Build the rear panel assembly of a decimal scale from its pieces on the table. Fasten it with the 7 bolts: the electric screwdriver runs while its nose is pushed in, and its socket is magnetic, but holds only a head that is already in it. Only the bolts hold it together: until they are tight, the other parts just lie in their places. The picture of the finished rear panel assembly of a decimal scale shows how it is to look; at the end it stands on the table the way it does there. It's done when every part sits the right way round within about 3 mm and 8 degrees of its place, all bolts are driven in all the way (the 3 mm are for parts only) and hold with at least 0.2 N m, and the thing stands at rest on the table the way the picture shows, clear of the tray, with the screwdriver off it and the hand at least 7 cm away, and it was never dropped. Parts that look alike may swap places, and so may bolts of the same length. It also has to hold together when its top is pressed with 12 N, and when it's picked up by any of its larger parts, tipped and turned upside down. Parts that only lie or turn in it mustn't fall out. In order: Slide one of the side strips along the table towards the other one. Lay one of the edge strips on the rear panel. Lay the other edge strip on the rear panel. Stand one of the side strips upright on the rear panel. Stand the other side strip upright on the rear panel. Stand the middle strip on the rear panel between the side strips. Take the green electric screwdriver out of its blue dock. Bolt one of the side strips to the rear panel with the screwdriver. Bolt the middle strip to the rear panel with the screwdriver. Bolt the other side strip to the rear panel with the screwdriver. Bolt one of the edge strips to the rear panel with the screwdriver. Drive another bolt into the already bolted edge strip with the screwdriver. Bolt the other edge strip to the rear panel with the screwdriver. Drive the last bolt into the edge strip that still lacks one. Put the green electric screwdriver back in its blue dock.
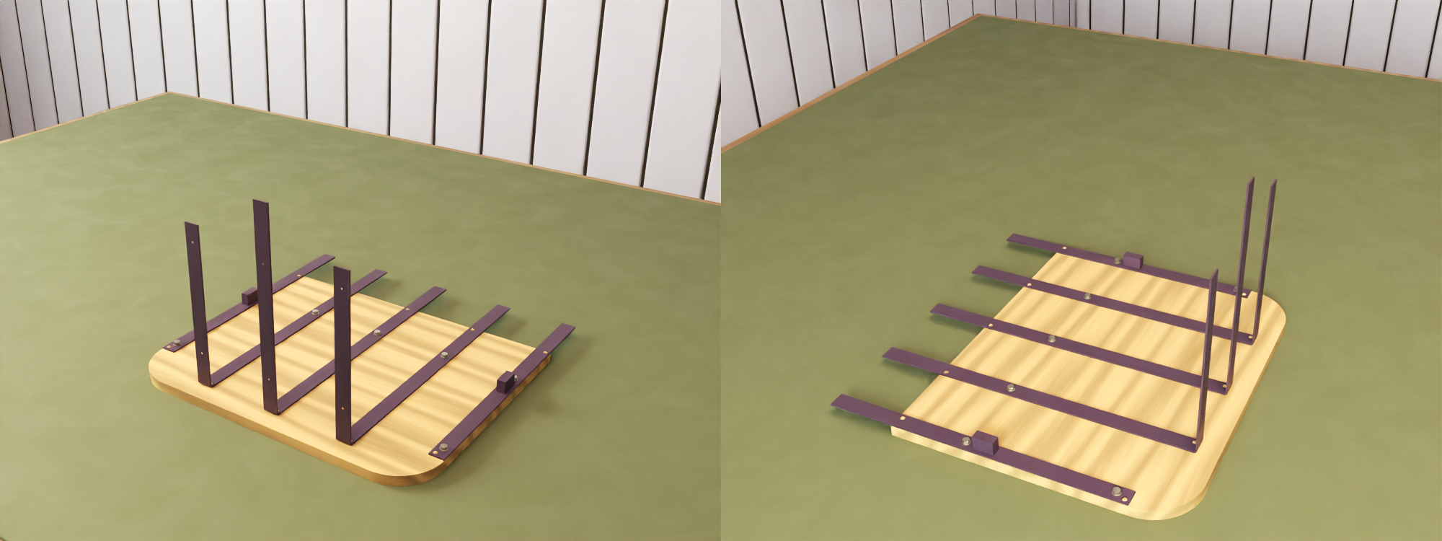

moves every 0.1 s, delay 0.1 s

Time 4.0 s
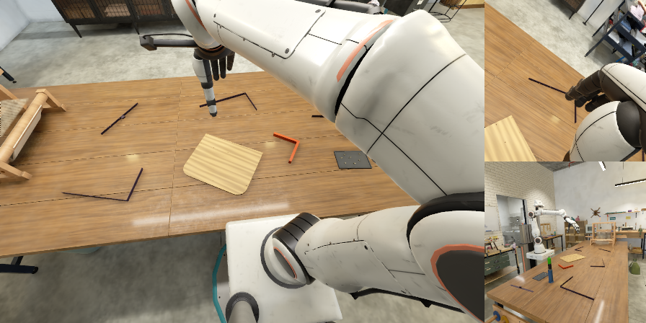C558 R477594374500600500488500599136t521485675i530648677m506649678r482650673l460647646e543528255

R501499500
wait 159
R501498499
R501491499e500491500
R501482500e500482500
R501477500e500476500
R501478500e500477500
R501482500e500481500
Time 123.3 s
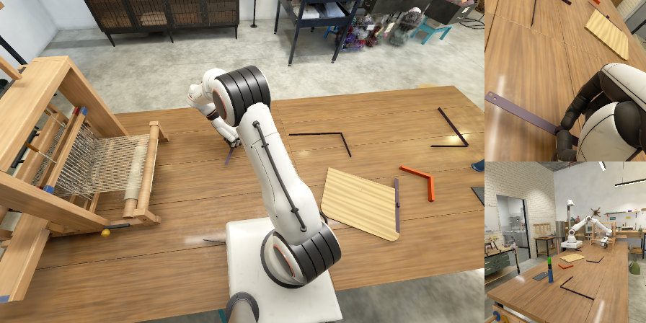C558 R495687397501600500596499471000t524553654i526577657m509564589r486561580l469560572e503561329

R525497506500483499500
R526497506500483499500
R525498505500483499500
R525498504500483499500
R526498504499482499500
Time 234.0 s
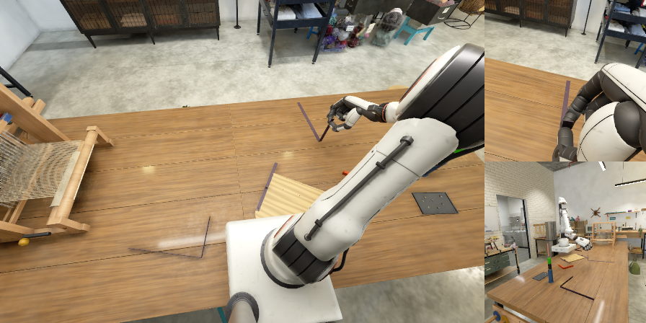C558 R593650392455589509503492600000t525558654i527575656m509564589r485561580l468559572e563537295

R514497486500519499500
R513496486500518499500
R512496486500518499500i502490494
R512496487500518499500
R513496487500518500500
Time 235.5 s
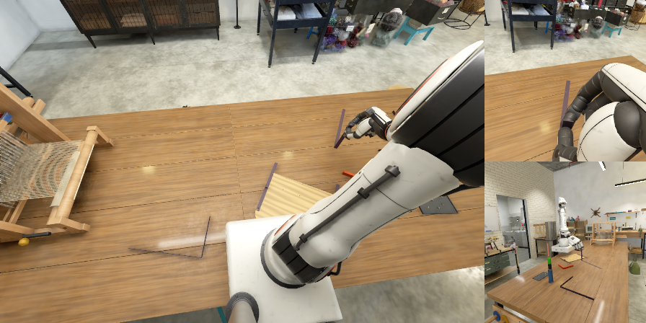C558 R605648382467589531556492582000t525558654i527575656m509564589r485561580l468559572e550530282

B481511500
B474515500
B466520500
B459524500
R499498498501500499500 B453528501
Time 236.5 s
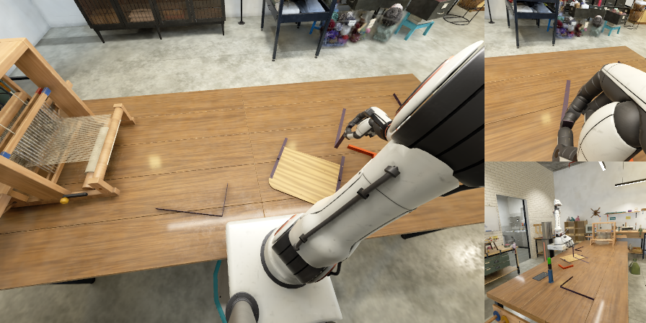C558 R604649372468589531556492582000t525558654i527575656m509564589r485561580l468559572e547530268

B442534501
B444533500
B447531500
B451529500
Rt502510495 B456526500
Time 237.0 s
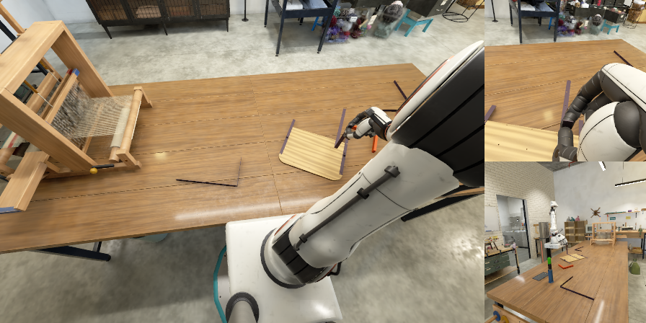C558 R603648379467589531556492583000t525558654i527575656m509564589r485561580l468559572e547529276

B464521500
B470517500
B478513500
B487508500
B495504500
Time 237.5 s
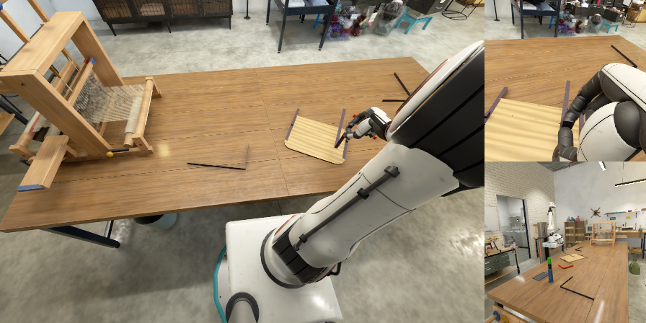C558 R603646384467589531555491583000t525558654i527575656m509564589r485561580l468559572e549528283

hold
hold
hold
hold
hold
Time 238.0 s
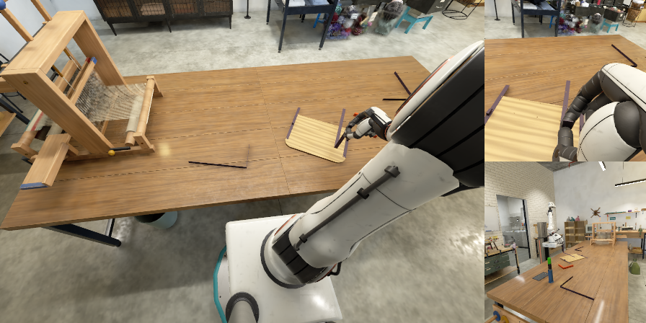C558 R609649381467589531555492583000t525558654i527575656m509564589r485561580l468559572e554531280

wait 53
Ri502489494
hold
R499503499
R498509499
R497517499500500501500
R496524499
R497525499
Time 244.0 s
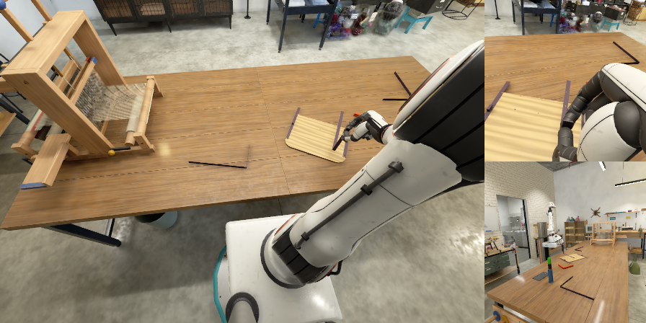C558 R608656381466589530555493583000t525558654i527575656m509564589r485561580l468559572e558532283

R498521499500500500500
R499514499
R499508499500500500500
R500503499
hold
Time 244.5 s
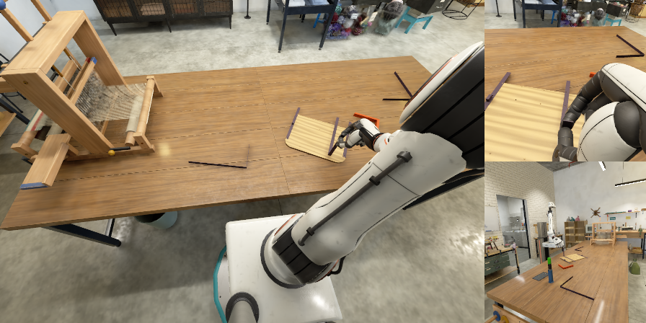C558 R608664380466589530555493583000t525558654i527575656m509564589r485561580l468559572e562534287

hold
hold
R499499500
hold
hold
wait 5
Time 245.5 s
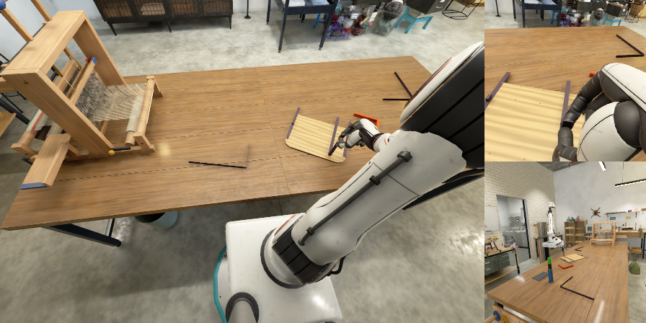C558 R608664381466589530555493583000t525558654i527575656m509564589r485561580l468559572e562534287

hold
hold
hold
Rt503510496
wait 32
R500500500500499499500
hold
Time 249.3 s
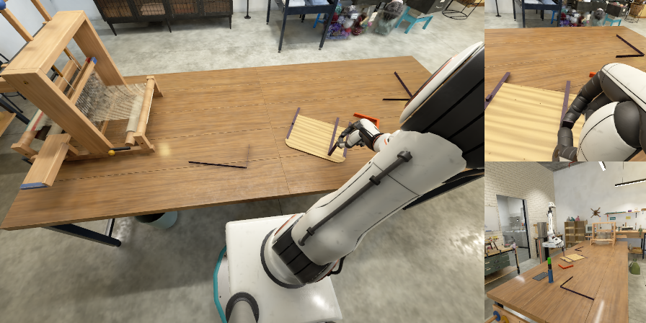C558 R608664381466589530555493583000t525558654i527574656m509564589r485561580l468559572e562534287

R500500499
hold
hold
hold
hold
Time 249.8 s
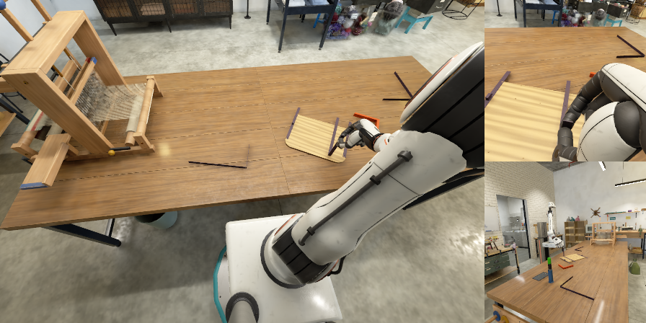C558 R608664380466589530554493584000t525558654i527574656m509564589r485561580l468559572e563534287

hold
hold
hold
hold
hold
hold
hold
hold
hold
hold
hold
hold
hold
hold
hold
hold
hold
hold
hold
Rt502510495
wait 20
R499500500
R499502500
R499503500
R499503500
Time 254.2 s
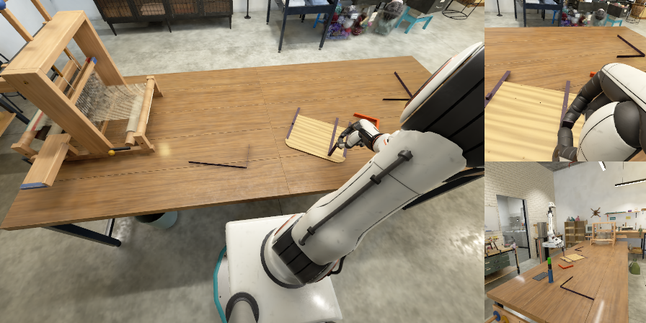C558 R608665381466589529554493584000t525558654i527574656m509564589r485561580l468559572e563535288

hold
hold
R500500500
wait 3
R500498500
R500497500
R500496500t502511495i502489493
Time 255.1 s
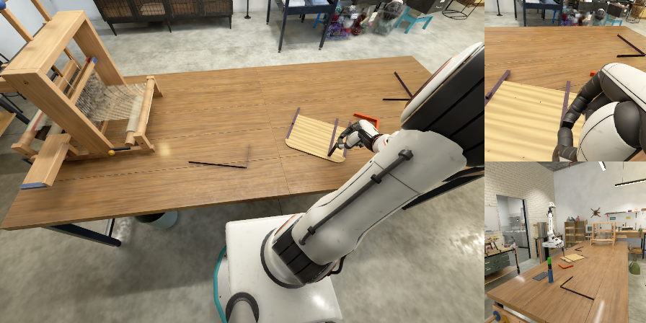C558 R608665381466589530554493584000t525558654i527574656m509564589r485561579l469559573e563535288

R500497499t501512494i502489494
R500498499
hold
hold
Rt502513493
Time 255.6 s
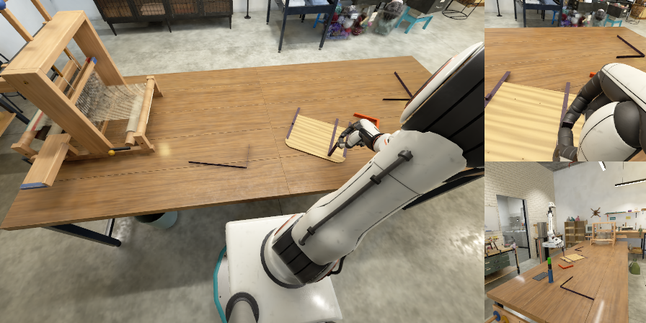C558 R608664381466589530554493584000t524558654i527573656m510564589r485561579l469559573e563535287

hold
hold
hold
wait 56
R499498500t503513494
R499497500500500499500
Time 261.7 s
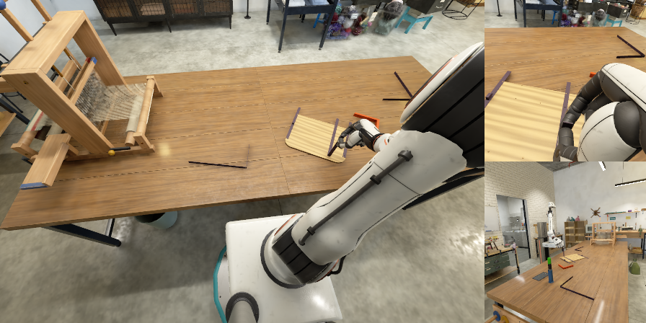C558 R608664381466589530554493584000t524559654i527573656m509564589r485561579l469559573e563535287

R499497500i502489493
R499498500500500499500t503512493
hold
Rt502513493i502488493
hold
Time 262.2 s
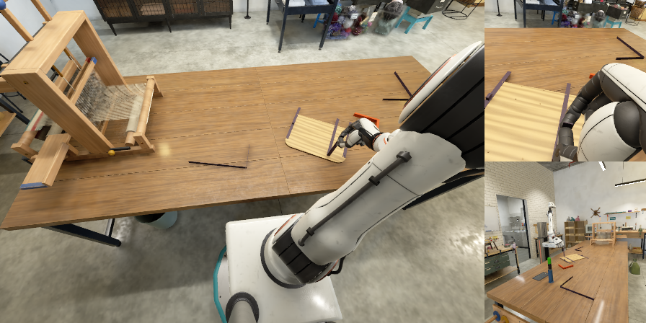C558 R608664381467590529554492584000t524559655i527573656m510564589r485561579l469559572e562534287

hold
hold
hold
Rl501500500
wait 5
Ri502488493
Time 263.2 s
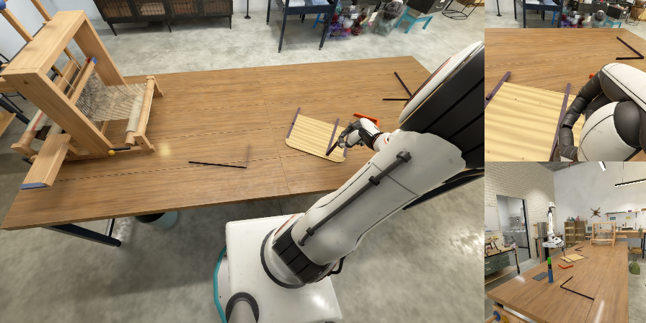C558 R608664381467590530554492584000t523559655i527573657m509564589r485561579l469559573e562534287

hold
Rt502514493m500500501
hold
Ri494490493
hold
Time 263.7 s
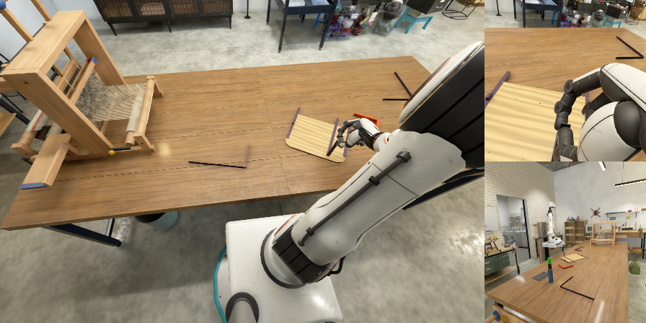C558 R608664381467590530554492584000t523559655i533572657m509564590r485561579l469559573e562534287

Ri496489492
Rt505513493i501487491m500500499
hold
Ri503485490
hold
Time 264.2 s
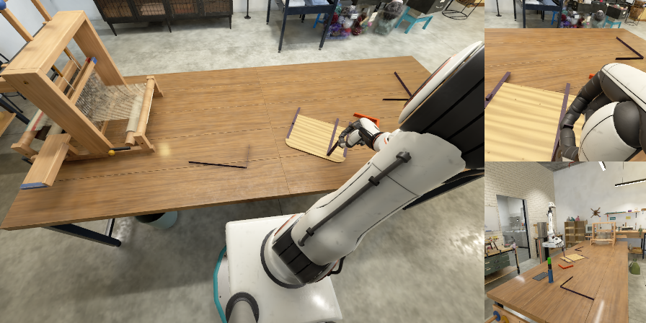C558 R608663381467590530554492584000t521559655i527574658m510564589r485561579l469559573e562534287

Rt505513493
Rt503513493
hold
hold
hold
Rt502513493
hold
hold
hold
hold
Rt501512494
hold
hold
hold
hold
hold
Rt500512494
hold
hold
hold
hold
hold
hold
Rt499512494
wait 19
R500499500500499499500
R500497500499498498500
R500495500499497497500
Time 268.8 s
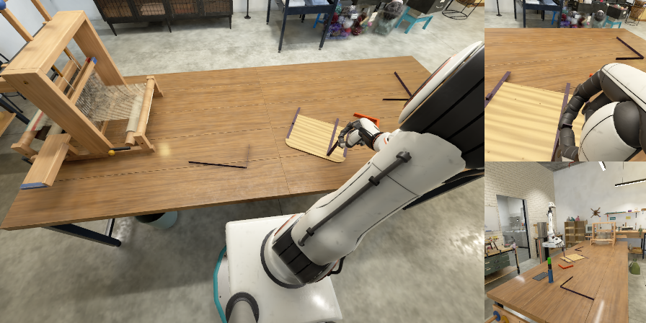C558 R608663381468590529553492584000t522559655i529573658m509564589r485561579l469559573e561534287

R500496500499498497500
hold
hold
hold
hold
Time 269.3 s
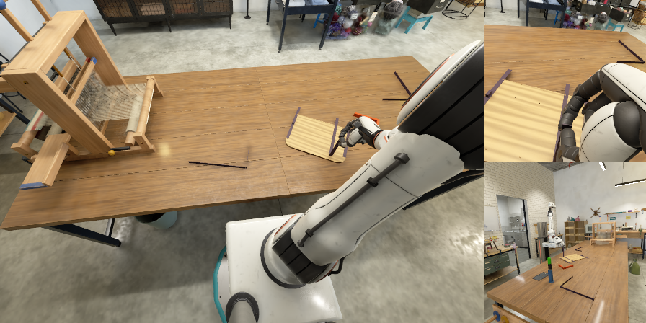C558 R608663381470592527551492585000t520559655i529573658m509564589r485561579l469559573e561534286

hold
Rt505513493
hold
hold
Rt504513493
hold
hold
hold
hold
hold
hold
hold
Rt503513494
hold
hold
hold
hold
Rt503512493
hold
Rt502512494
hold
hold
hold
Rt501512494
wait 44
R500499499501500501500
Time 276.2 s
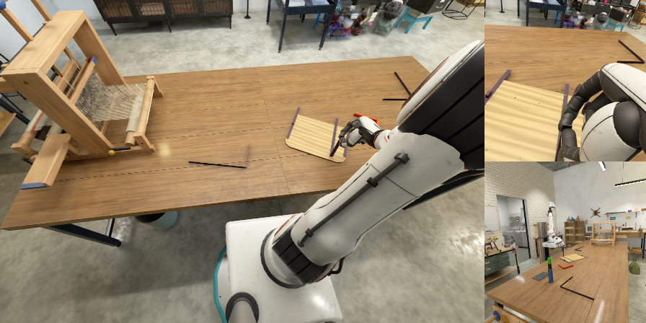C558 R608662381470592527551492585000t519560655i529573658m509564589r485561579l470559573e561534286

R499499499502501502500
R499499499502502502500t506513493
R500498500502503503500
R500498500502502503500
R500499500
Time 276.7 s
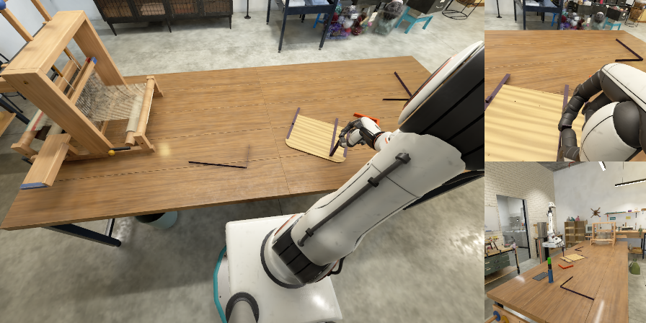C558 R608662381467589531554491583000t519560655i529573657m509564589r485561579l469559573e561534286

Rt505513493
hold
Rt507513494i501487492m500500502r500500501l501500501
Rm500500501
Rr501500500l500501500
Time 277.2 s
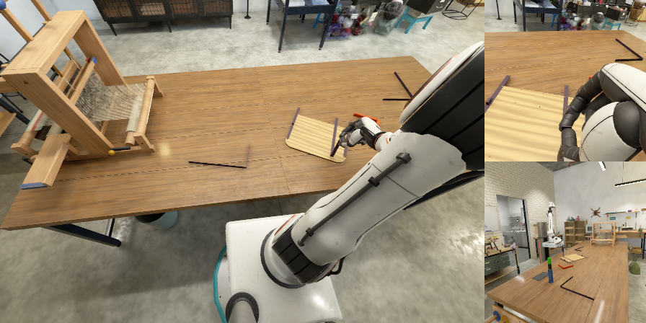C558 R608662381467589531554491583000t519560655i526573658m510564590r485561580l470559573e561534286

Rt507514493i503486491r500500499l500500499
Rm500500499l500500499
hold
hold
hold
hold
hold
Rt506513493
hold
hold
hold
Rt505513493
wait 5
Ri502486490
hold
hold
hold
Rt504513493i501487491
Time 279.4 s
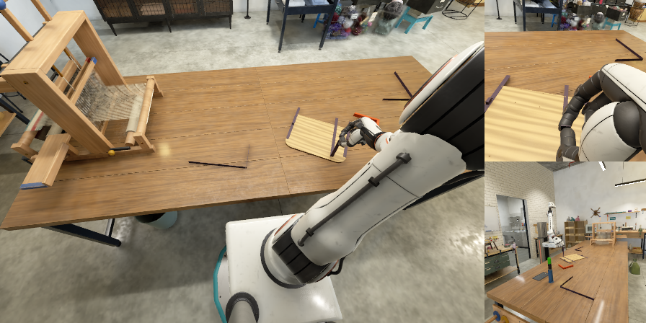C558 R608662381467589531554491583000t521560655i528573657m510564589r485561579l469559572e561534286

hold
hold
hold
Ri503486490
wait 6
Rt504513493
hold
hold
Rt504513494
Ri503485490
hold
hold
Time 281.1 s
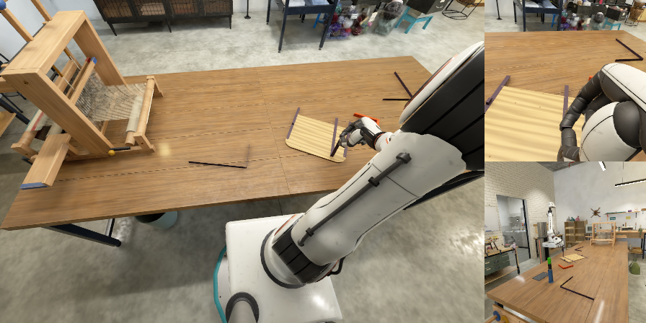C558 R608662381467589531554491583000t519560655i527573658m510564589r485561579l469559572e561534286

Ri502486490
hold
hold
hold
hold
hold
hold
hold
Ri503485490
Rt503512494
hold
hold
hold
hold
hold
hold
Rt503512494
hold
hold
hold
hold
hold
hold
Rt502512494
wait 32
R500500499501501501500
